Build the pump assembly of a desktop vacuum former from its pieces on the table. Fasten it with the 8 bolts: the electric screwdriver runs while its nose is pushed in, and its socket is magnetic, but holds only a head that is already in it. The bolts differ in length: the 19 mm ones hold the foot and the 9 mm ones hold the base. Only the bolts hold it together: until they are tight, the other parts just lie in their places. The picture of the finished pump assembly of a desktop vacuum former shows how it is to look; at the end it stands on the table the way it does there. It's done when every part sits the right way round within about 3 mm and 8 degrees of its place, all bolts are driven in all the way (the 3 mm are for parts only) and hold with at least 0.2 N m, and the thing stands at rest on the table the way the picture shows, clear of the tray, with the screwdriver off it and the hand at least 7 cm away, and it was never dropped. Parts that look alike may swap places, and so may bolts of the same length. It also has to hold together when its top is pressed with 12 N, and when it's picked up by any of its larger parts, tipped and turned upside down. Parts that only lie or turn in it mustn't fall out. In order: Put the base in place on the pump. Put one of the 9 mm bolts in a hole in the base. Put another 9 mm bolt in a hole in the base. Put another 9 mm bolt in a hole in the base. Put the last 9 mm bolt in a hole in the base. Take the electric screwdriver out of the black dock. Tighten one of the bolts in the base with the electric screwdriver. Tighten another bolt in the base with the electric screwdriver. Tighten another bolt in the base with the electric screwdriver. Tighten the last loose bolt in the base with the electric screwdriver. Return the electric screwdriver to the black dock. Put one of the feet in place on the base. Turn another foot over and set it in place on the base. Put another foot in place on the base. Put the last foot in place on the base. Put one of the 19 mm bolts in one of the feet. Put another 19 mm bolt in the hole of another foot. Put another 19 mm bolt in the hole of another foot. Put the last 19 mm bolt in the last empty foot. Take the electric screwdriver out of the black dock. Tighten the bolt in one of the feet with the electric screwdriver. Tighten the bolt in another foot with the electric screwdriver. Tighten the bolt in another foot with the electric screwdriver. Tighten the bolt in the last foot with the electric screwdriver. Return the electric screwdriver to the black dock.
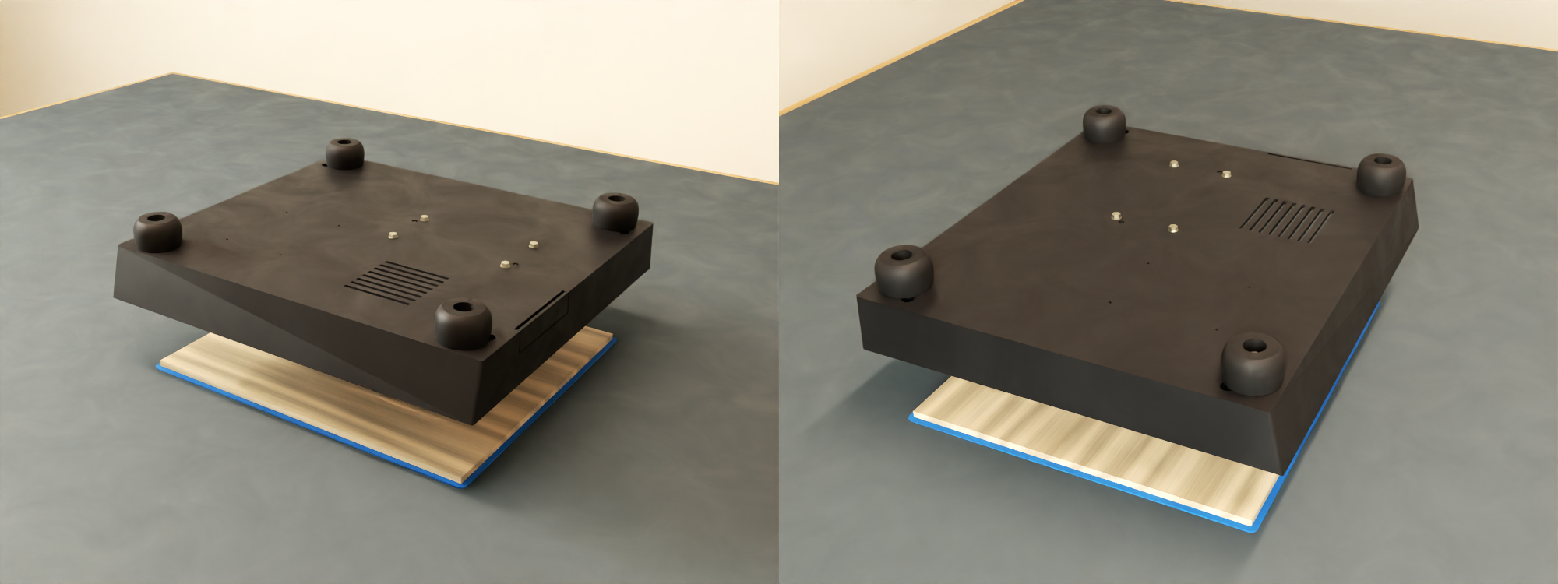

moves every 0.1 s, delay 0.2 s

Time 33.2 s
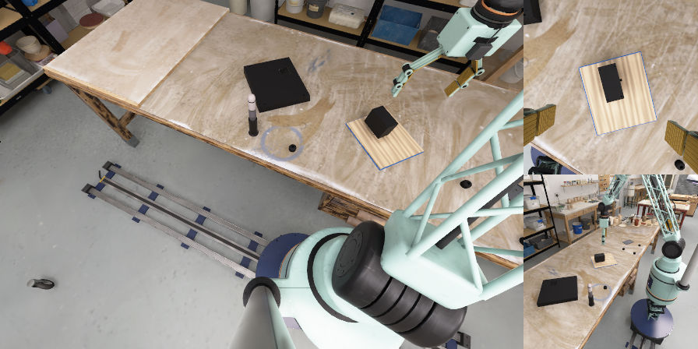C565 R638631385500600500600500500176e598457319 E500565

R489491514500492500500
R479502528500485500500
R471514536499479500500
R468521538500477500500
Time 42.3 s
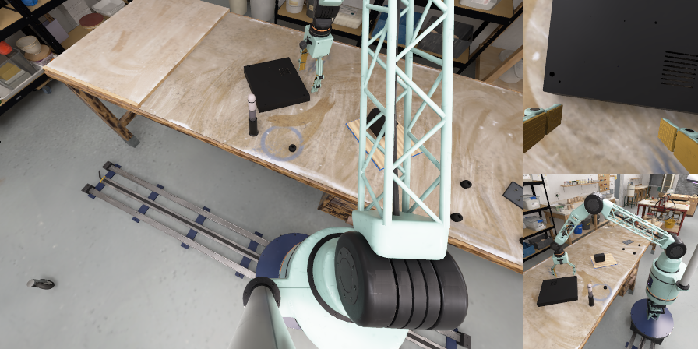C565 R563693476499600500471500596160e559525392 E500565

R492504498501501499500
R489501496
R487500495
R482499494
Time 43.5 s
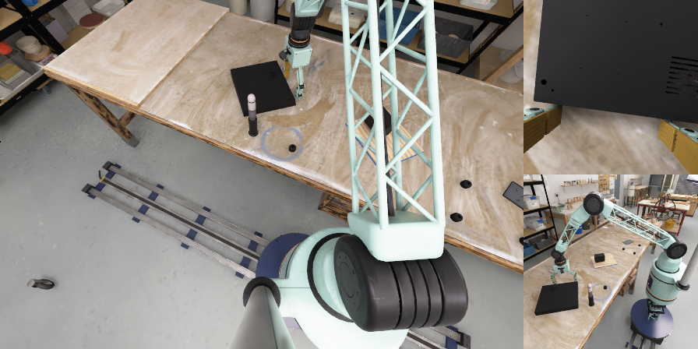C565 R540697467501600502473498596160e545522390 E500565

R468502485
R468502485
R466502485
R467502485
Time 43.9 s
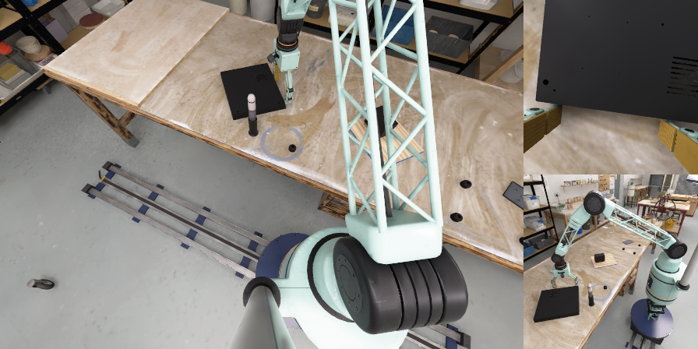C565 R527697461501600501472499596161e536519388 E500565

R467501485
R467501485
R467501486
R467500485
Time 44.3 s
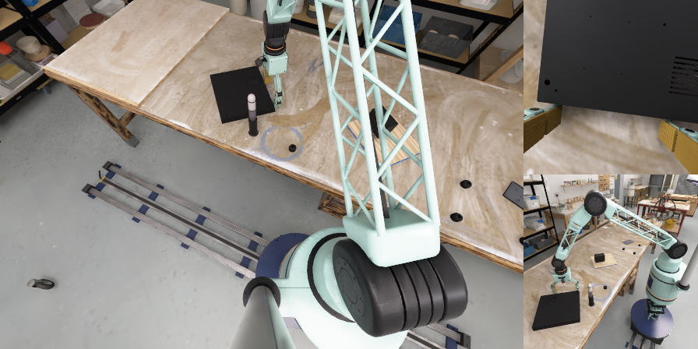C565 R513697455500600502472499596161e527517386 E500565

R466500486
R466500487
R467501487
R468501485
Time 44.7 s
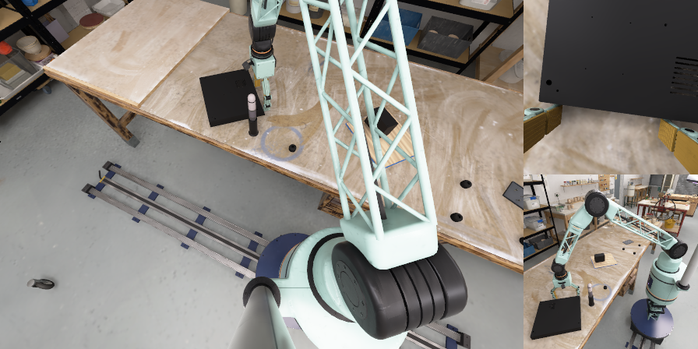C565 R500697450500600501472499596161e518516383 E500565

R468502485
R468502485
R467501486
R468501487
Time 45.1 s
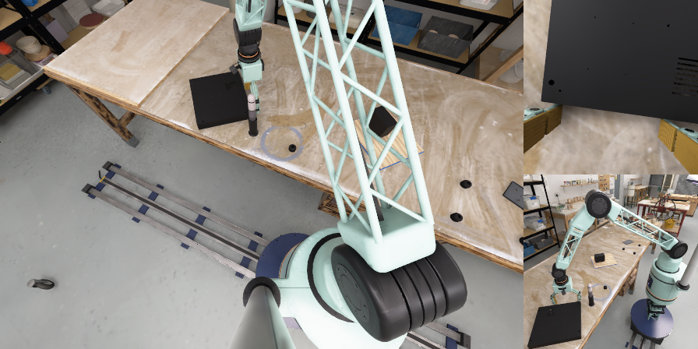C565 R487697444500600502473498596160e509515380 E500565

R469502485
R470503486
R472503488
R479501491
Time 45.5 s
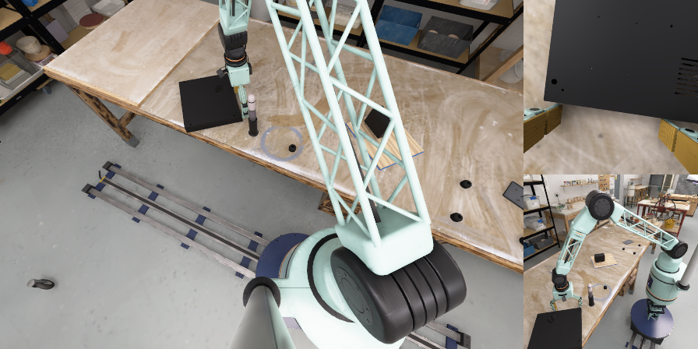C565 R474697438500600502473498596161e500514377 E500565

R486501494
R494500497
R498500499
hold
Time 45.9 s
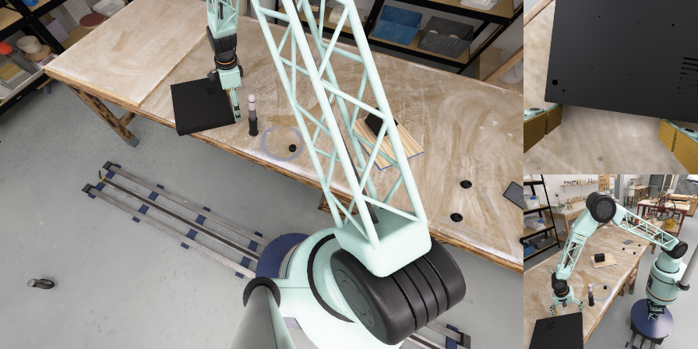C565 R466697435500600501472499596160e494515374 E500565

hold
hold
hold
hold
hold
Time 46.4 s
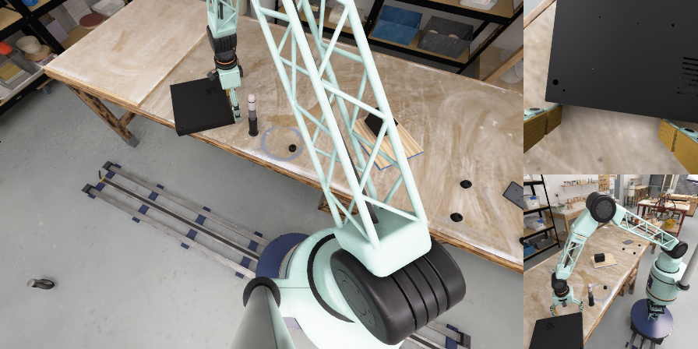C565 R466697435500600500472500596160e494515374 E500565

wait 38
R498500500
R495500499
R491501497
R487501496
R487501495
R488501496
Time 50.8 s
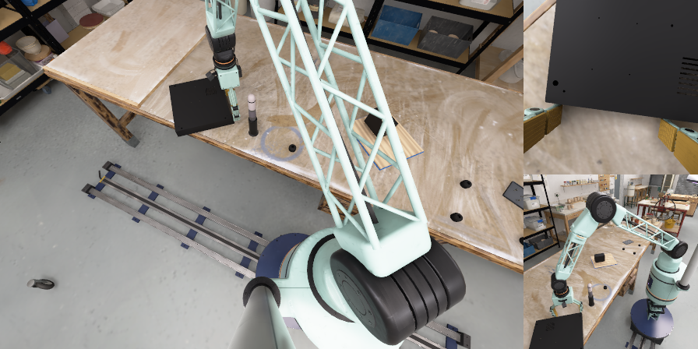C565 R464697434500600500472500596160e493515374 E500565

R492501498
R495500499
hold
hold
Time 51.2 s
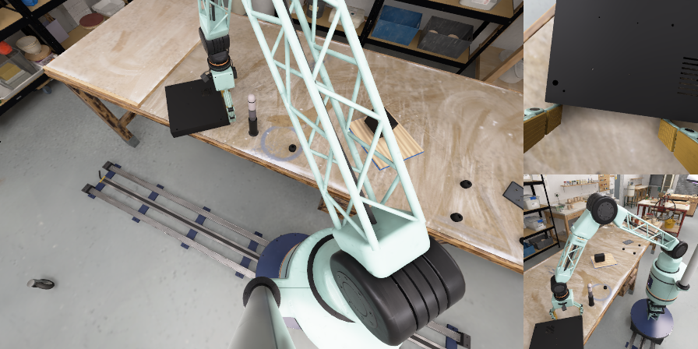C565 R460697433500600501472499596160e490516373 E500565

hold
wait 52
R502496501
R504488501500500500490
R505477499501502501460
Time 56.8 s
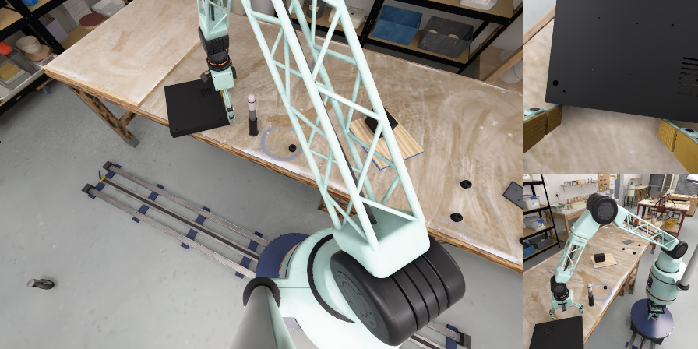C565 R459697433500600500472500596160e489516372 E500565

R503468495502505502460
R496469491504514505460
R489477486506525508460
R482485481507532511460
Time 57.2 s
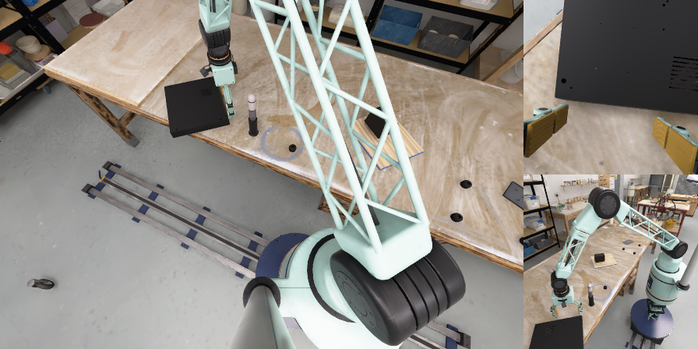C565 R460689432498600502475497597138e492508369 E500565

R477486476507533512465
R473488473507533512500
R473492472507533512500
R478496476506530512500
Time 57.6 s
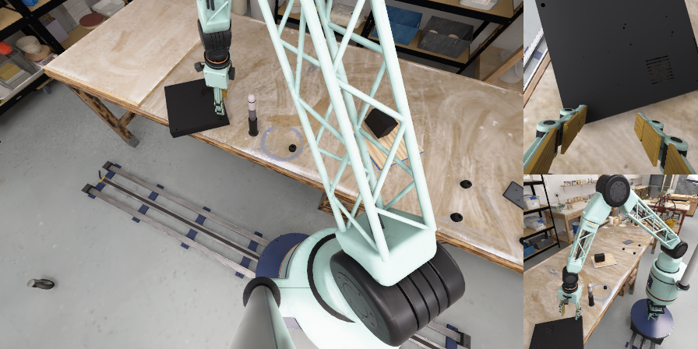C565 R454681425487598516518487597080e492496359 E500565

R484496483504526511500
R485496487503523510500
R483497485504525511500
R482499482506529513500
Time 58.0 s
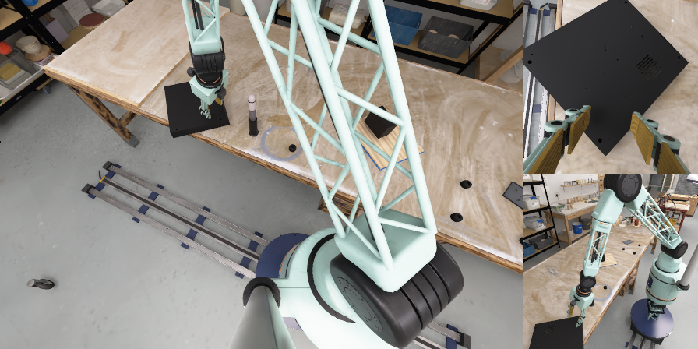C565 R445678415482593532561485578074e485491350 E500565

R482499480507531516500
R481500479507531517500
R479501478508530518500
R477502477509529519500
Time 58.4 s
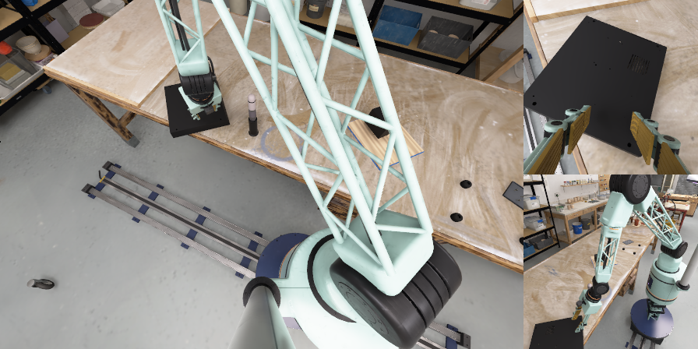C565 R438677408481586547589495546074e475491343 E500565

R478502476510528520500
R479502476510527521500
R479503477511525523500
R479505478513524525500
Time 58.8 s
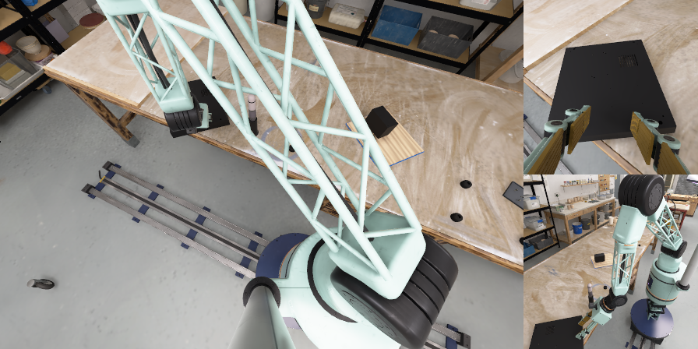C565 R429677399482574564598520505074e457497333 E500565

R477508477514522526500
R475510475516520527500
R475514475516516527500
R475518476516513526500
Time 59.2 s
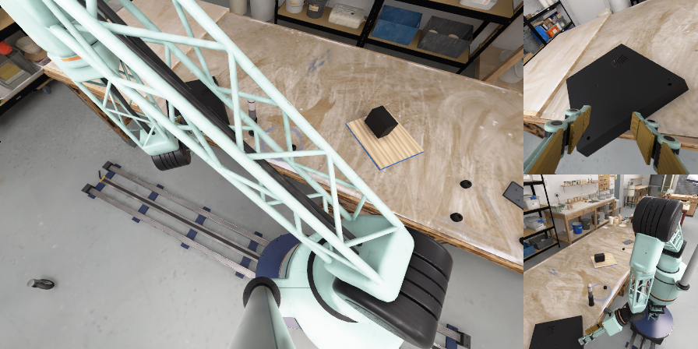C565 R420678389483557580581554479074e435512321 E500565

R478520479516511526500
R482523482516509526500
R486523485516507526500
R488522488516506527500
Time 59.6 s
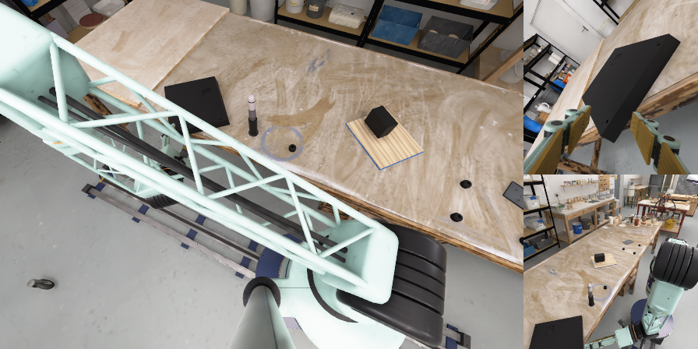C565 R411685379484533593549584478074e413539306 E500565

R489520491515505527500
R490518498511503520500
R491515505507500511500
R493509511504499505500
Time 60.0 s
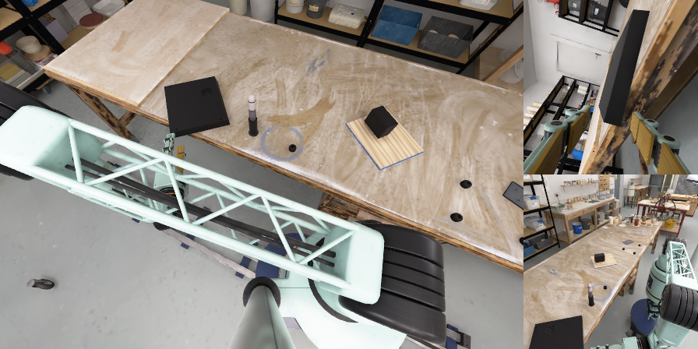C565 R405693374486508599511599494074e401570297 E500565

R496504514
R498501510
hold
hold
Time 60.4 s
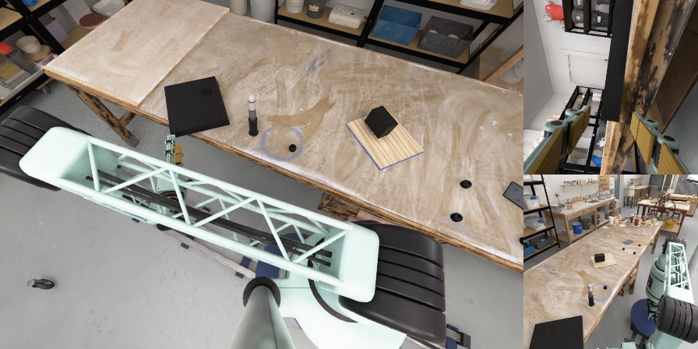C565 R402697378487499599500600501074e400581299 E500565

hold
R500500501
hold
hold
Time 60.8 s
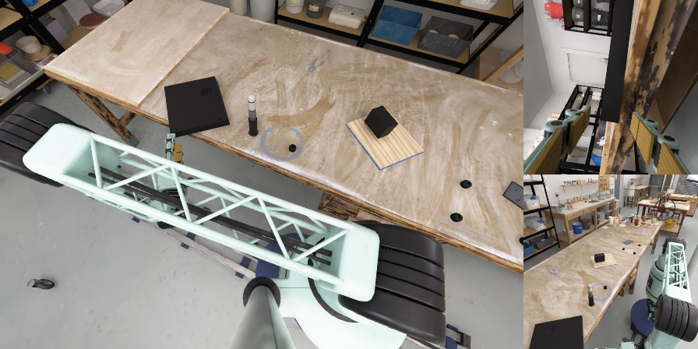C565 R402697379486499599500600501074e400580300 E500565

hold
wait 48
R499500505
R497500511
R496500517
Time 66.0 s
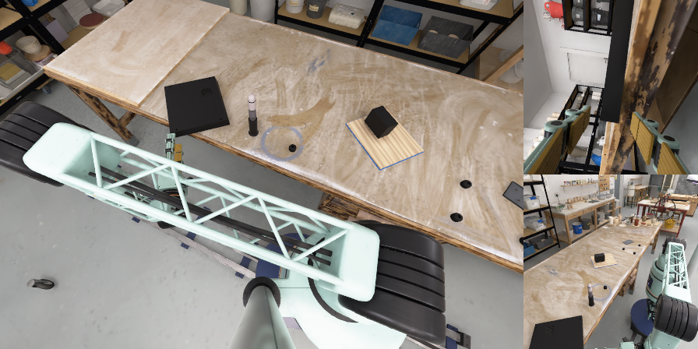C565 R402697379486499599500600501074e400580300 E500565

R495500520
R496500521
R495500520
R495500517
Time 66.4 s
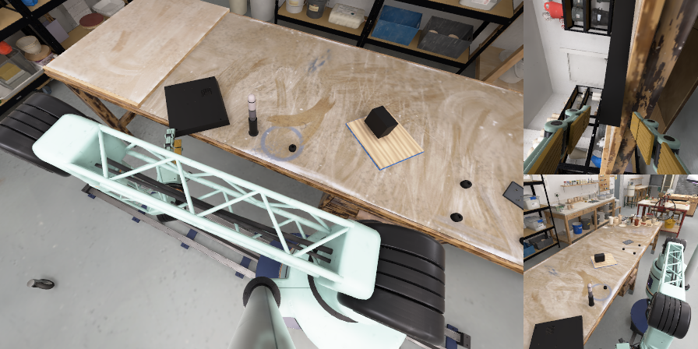C565 R400697386487499599500600501074e402580305 E500565

R497500515
R498500508
hold
hold
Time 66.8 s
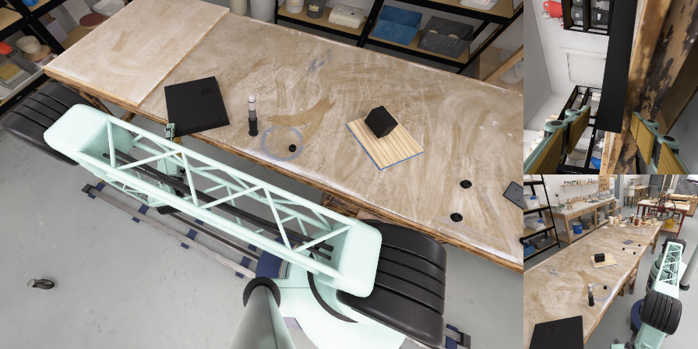C565 R399697393487499599500600501074e405580311 E500565

hold
R500500501500500500460
R500500501500500500460
R500500500500500500460
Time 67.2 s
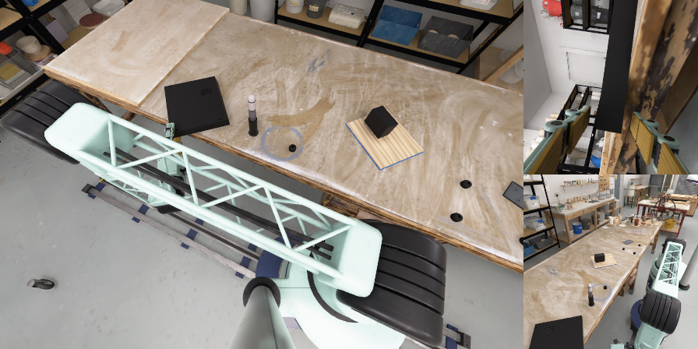C565 R399697393486499599500600501074e405580312 E500565

R500500499500500500460
R500500500500500500460
R500500500500500500460
hold
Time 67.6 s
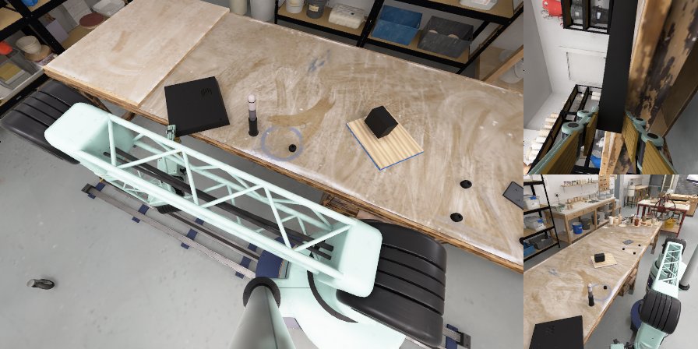C565 R398697393486499599500600501039e405580312 E500565

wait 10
R500498500
R500493500
R501485500
R501479500
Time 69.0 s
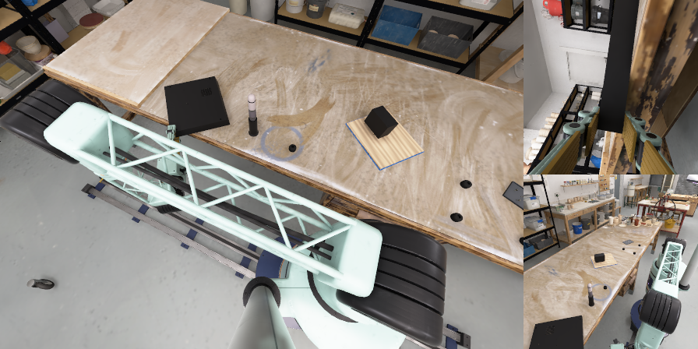C565 R399696393486499599501600501038e405579312 E500565

R501477500
R500479500
R499486500
R499494500503500499500
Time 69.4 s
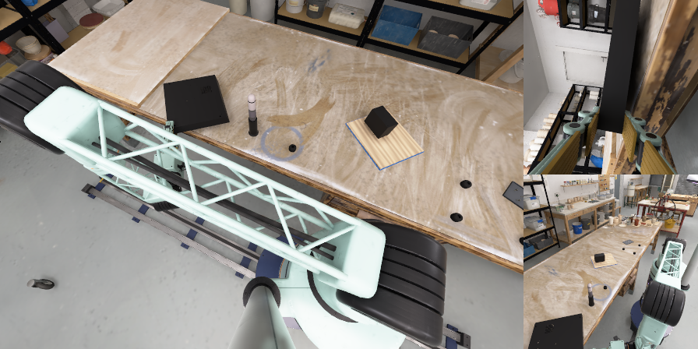C565 R399688393486502599499600498038e406569312 E500565

hold
R500499501504500499500
R501499501504500498500
hold
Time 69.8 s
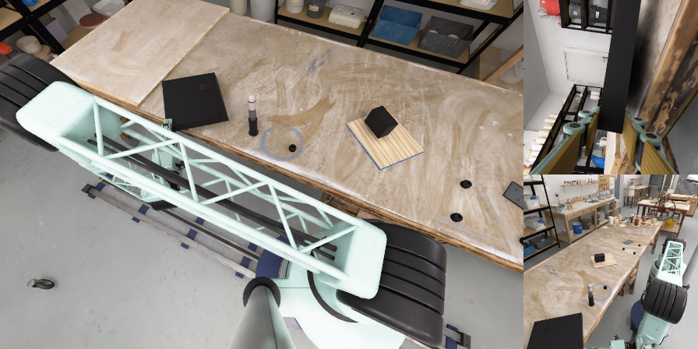C565 R399686393486502599499600498038e407566311 E500565

hold
R500500500503500499500
hold
hold
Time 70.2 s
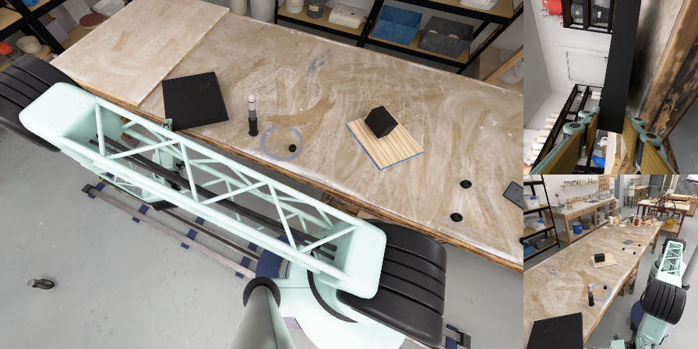C565 R399686393486501599500600499038e407567312 E500565

hold
hold
hold
R500499500
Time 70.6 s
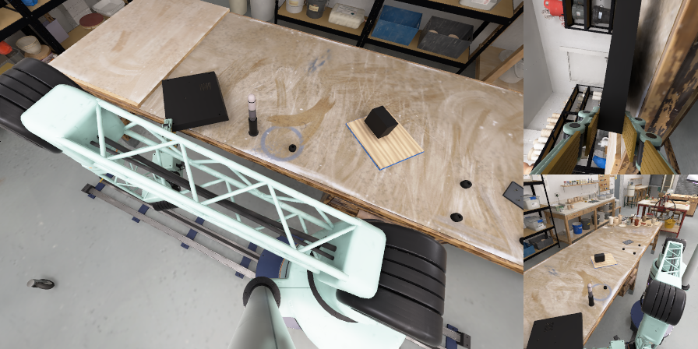C565 R399686393486500599500600500038e407568312 E500565

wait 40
R501497501
R502493503
R505488507
R510482512503500498500
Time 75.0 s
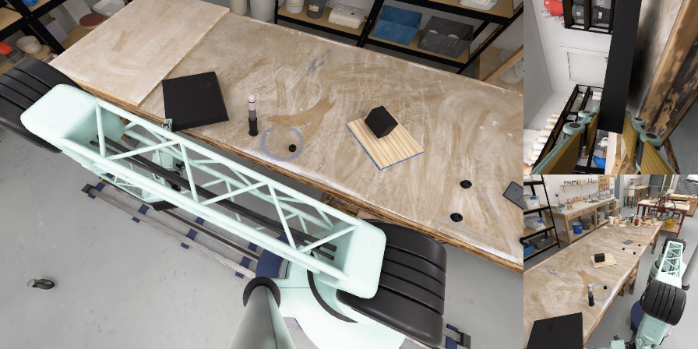C565 R399686393486500599500600500038e407568312 E500565

R515476518
R519470524
R522467529
R523465532
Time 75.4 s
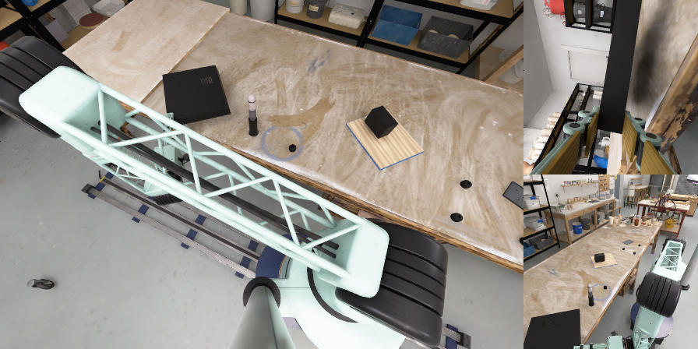C565 R403679398484500599501600500038e411561317 E500565

R523465532
R525466530504501499500
R526466528
R526466528
